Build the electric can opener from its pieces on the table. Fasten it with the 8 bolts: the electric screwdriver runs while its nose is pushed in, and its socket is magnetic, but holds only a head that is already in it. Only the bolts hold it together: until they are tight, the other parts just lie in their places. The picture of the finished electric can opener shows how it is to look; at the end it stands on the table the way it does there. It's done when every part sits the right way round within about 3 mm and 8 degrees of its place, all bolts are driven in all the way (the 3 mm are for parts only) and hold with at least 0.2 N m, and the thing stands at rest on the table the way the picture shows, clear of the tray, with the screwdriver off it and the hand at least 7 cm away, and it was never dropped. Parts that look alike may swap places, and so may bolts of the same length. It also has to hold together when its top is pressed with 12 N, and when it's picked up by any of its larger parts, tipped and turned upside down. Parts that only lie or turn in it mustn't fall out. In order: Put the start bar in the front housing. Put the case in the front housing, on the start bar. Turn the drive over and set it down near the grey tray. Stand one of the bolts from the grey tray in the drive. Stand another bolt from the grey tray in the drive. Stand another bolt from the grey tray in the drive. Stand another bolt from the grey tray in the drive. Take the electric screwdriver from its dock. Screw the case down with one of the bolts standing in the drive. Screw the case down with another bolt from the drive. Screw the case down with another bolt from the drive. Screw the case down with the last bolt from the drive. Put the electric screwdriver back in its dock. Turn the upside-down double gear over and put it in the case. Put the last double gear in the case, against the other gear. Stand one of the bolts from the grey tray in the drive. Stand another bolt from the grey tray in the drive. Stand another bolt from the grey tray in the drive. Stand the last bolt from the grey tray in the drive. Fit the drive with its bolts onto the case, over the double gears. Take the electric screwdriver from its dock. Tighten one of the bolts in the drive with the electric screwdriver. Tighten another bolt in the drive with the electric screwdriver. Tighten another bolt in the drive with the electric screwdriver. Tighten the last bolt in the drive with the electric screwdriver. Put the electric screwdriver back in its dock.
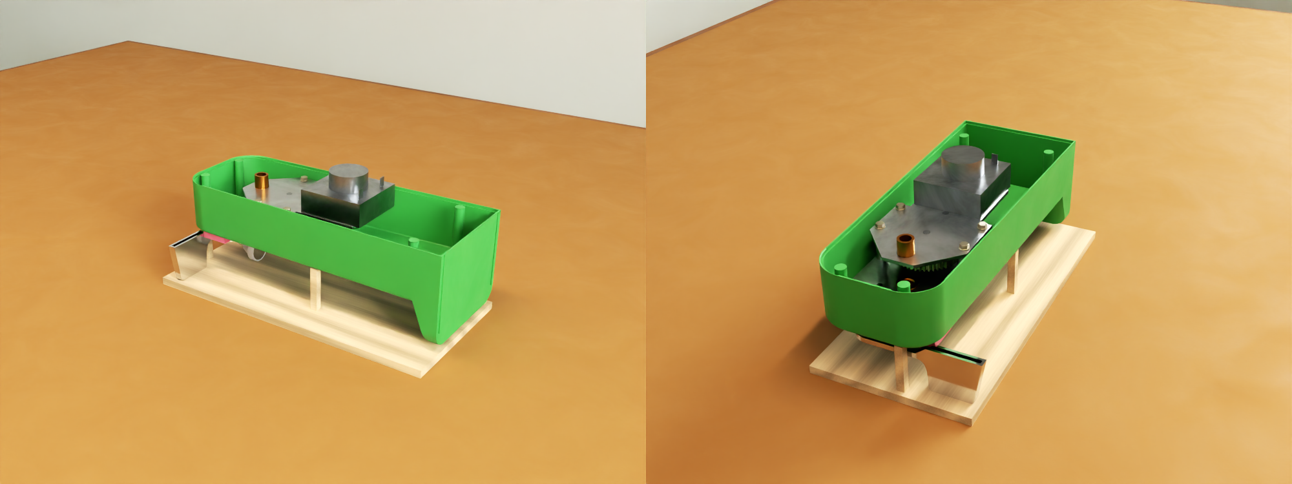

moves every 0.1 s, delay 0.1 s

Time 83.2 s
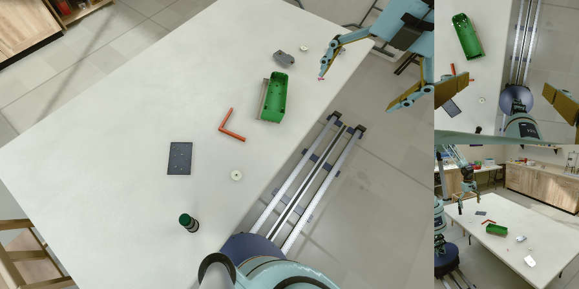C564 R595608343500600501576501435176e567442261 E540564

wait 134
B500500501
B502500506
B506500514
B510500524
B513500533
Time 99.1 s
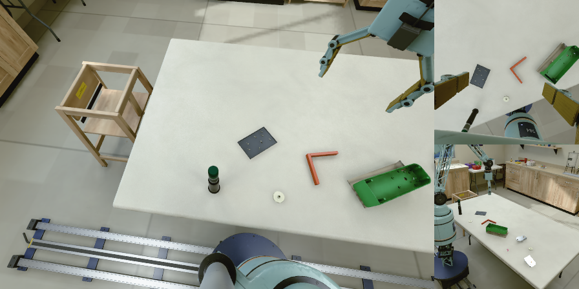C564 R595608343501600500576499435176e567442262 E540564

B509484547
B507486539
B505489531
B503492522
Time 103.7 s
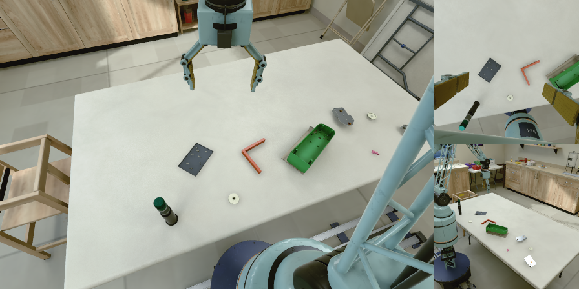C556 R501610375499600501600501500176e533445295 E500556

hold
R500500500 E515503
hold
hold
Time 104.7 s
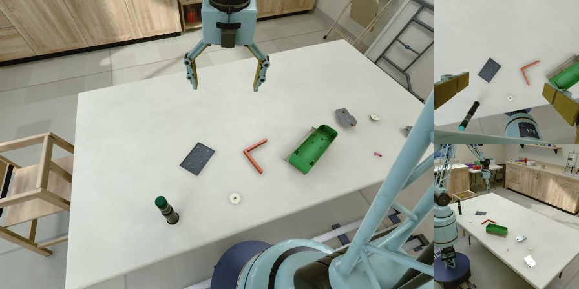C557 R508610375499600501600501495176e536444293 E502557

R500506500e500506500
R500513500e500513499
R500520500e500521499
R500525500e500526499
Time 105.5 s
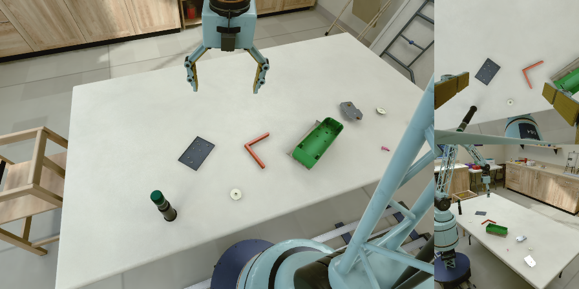C557 R508613375499600501600501495176e536445296 E502557

R500535500e503546491
R500533500e504547488
R500530501e505547486
R500525501e506544484
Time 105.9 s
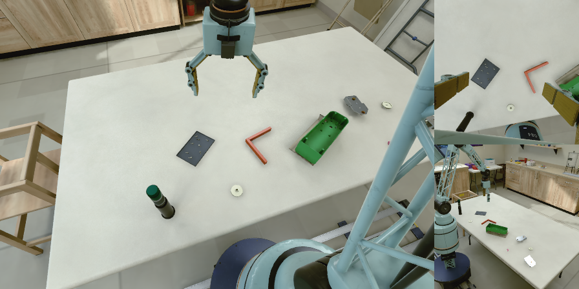C557 R508617375499600502600501495176e535446298 E502557

R500518500e506539482
R500511500e506532482
Re505523485
Re503515490
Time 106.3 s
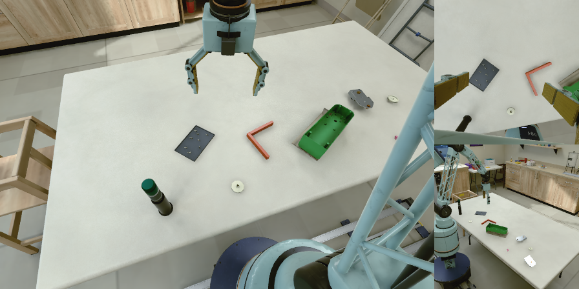C557 R508612375499600502600501495176e536445295 E502557

hold
hold
hold
hold
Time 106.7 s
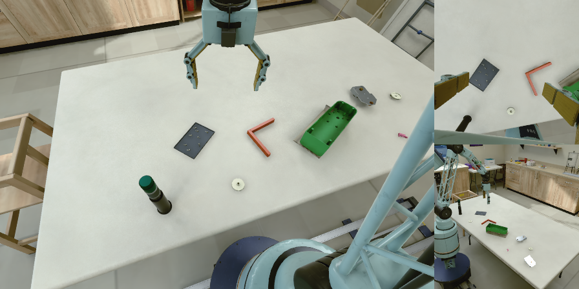C557 R508610375499600501600501495176e537444293 E502557

hold
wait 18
R503501500
R509502500
R520504500500501500500
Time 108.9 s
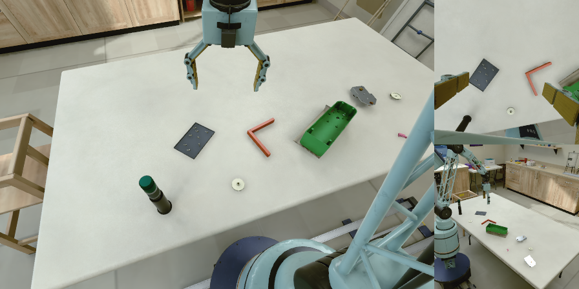C557 R509610375500600501600501495176e537444294 E502557

R532505499500502500500
R543507499500503500500
R550509499500504500500
R553510500500505499500
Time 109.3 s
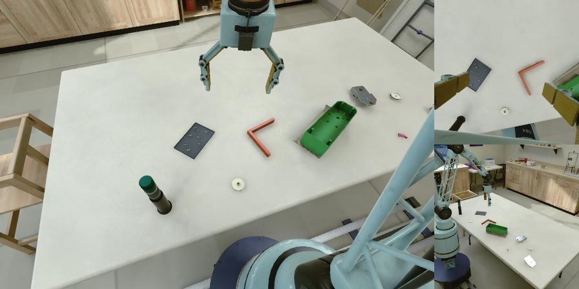C557 R523613375498600501600502492176e544444294 E502557

R554509500500505498500
R553508500500506498500
R553509500500506497500
R553511500500506497500
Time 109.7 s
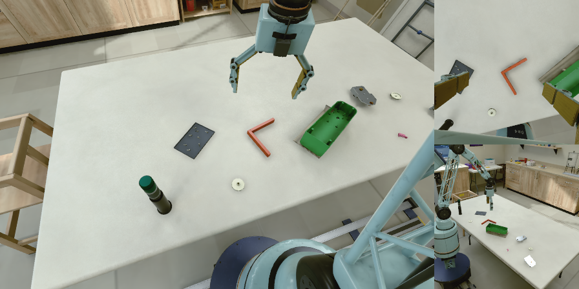C557 R545616375497600501599503485176e552444296 E502557

R553511499500506497500
R554510499500507497500
R553510499500507497500
R552511500500507497500
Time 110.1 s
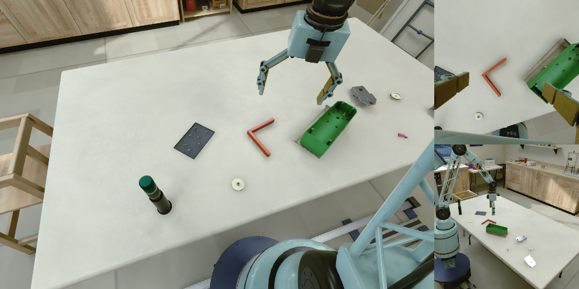C557 R567621375497600501597503476176e562446300 E502557

R551510500500507497500
R552510500500507497500
R553511500500507497500
R554512500500507497500
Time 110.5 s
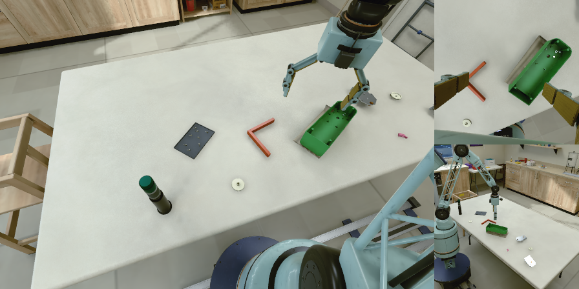C557 R588625375497600501594503466176e572448304 E502557

R553513500499507497500
R553512499499508497500
R553512499500508497500
R554510498500507497500
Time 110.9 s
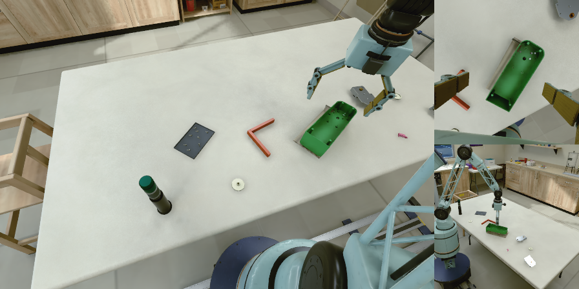C557 R610630374497600500590503456176e585452308 E502557

R554511499500507497500
R554511499500507497500
R554510499500507497500
R554510499499506497500
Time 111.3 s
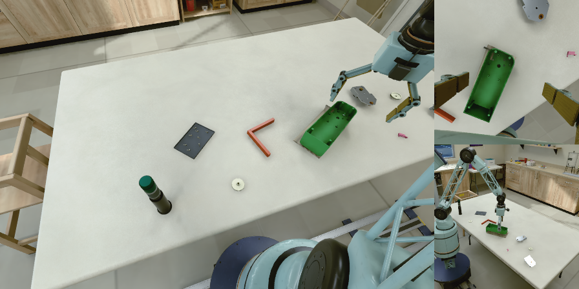C557 R632634374497600501585503448176e598457311 E502557

R553511499499506497500
R553511499500506497500
R552510499500506497500
R552510499500506497500
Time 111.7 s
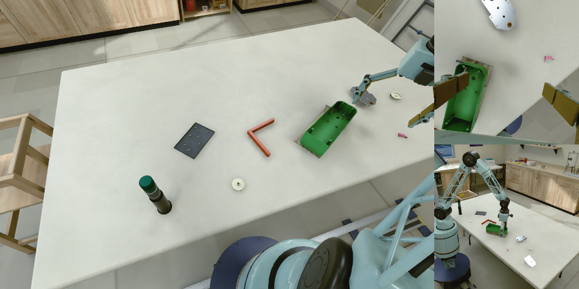C557 R654639373498600501580502441176e611463314 E502557

R553511500500506497500
R552511500500505498500
R549511500500504498500
R545511500
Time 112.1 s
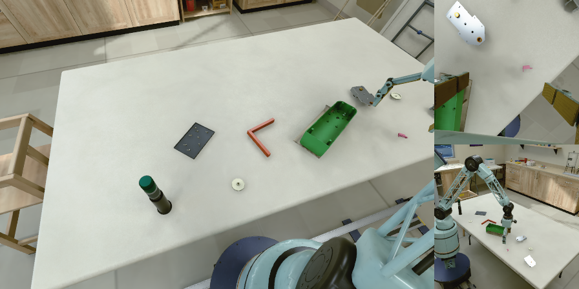C557 R675643373498600500576502435176e624471316 E502557

R538509500500501497500
R529506500500501497500
R520503500
R512502501
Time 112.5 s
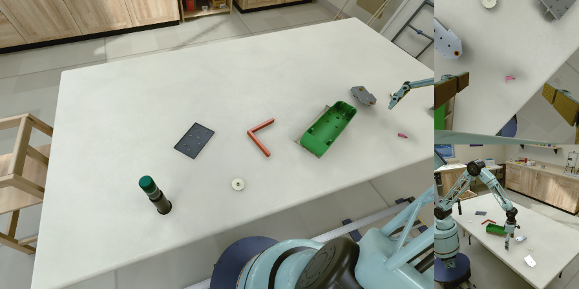C557 R689646372499600500574501433176e632476317 E502557

R505501501
hold
hold
hold
